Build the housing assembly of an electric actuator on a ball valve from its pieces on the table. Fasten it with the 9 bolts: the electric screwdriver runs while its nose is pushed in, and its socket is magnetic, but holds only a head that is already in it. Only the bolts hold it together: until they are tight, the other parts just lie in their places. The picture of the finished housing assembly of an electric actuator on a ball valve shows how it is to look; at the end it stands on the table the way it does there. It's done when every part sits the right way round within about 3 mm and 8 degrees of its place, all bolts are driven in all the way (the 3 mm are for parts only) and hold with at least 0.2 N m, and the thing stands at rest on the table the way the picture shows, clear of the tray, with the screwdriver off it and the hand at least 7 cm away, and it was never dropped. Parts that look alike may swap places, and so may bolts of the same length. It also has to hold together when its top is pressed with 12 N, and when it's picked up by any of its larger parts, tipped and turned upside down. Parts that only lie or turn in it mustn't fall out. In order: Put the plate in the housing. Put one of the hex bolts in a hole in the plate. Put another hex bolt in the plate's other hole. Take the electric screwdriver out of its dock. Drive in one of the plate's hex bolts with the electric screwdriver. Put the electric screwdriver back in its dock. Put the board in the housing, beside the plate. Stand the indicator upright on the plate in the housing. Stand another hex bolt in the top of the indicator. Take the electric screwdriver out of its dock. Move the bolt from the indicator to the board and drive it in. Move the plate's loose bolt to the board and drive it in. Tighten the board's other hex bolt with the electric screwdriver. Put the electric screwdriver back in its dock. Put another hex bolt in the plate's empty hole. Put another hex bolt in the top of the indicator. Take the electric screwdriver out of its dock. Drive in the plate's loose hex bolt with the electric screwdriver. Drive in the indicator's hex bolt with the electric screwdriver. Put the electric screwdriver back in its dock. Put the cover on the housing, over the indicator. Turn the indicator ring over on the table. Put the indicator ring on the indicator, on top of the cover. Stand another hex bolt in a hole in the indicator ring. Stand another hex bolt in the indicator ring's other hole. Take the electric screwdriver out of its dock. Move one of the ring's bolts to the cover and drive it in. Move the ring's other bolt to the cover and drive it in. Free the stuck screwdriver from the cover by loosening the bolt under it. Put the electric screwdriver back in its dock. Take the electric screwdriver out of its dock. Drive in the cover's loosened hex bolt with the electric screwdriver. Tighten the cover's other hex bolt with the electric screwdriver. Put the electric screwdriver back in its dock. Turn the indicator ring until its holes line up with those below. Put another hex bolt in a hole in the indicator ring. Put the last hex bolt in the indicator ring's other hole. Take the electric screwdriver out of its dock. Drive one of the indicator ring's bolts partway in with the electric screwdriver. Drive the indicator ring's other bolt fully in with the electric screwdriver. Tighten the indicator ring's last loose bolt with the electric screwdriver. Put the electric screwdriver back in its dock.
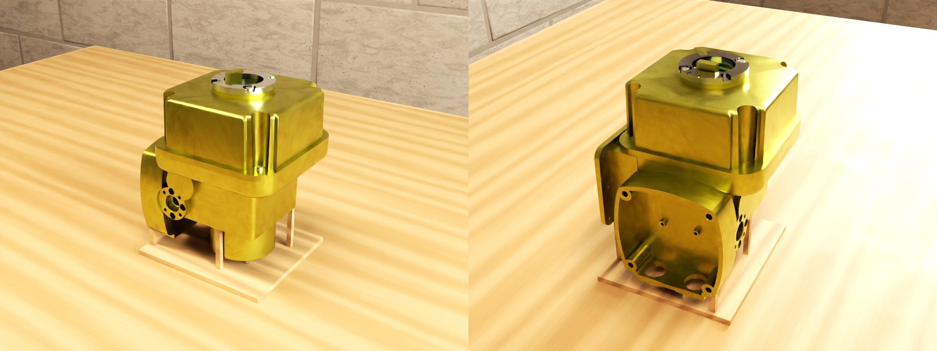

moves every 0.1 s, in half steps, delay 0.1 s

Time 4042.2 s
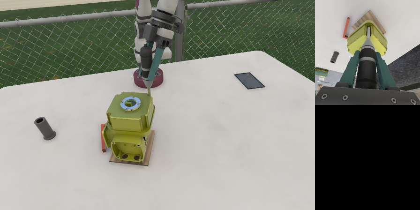C541 R489573369466591475558499419036

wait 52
R500498500
R501496502
hold
R500494500
R502496499
hold
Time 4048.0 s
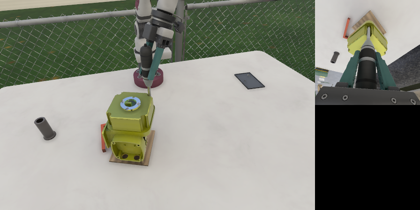C541 R489573369466591475558499419036

hold
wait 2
R500500500
hold
R500502500
hold
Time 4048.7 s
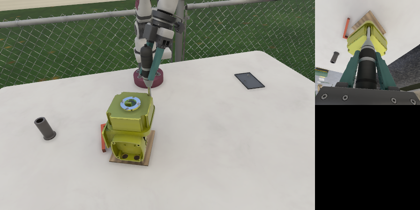C541 R489573369466591475558499419036

R500500500
hold
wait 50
R500500500
R501502502
R501502502
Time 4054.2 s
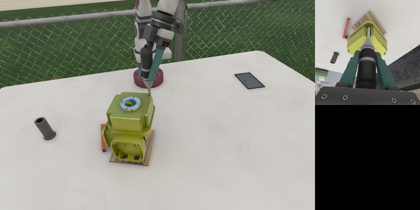C541 R489574369466591475558499419036

R502500499
R501502497
R500502500
hold
R500500500
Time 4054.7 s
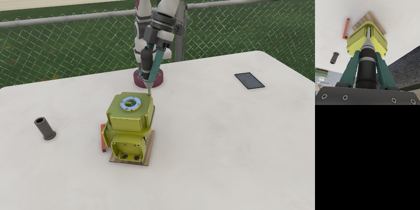C541 R489575369466591475558499419036

hold
hold
hold
R501500502
hold
hold
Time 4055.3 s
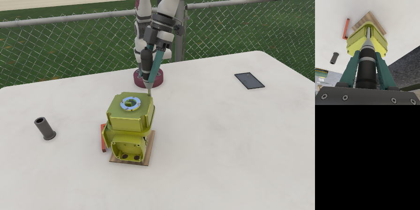C541 R489575369466591475558499419036

R500500500
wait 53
R500502500
hold
R500504500
hold
hold
R500504500
hold
R500504500
R500504500
R500506500
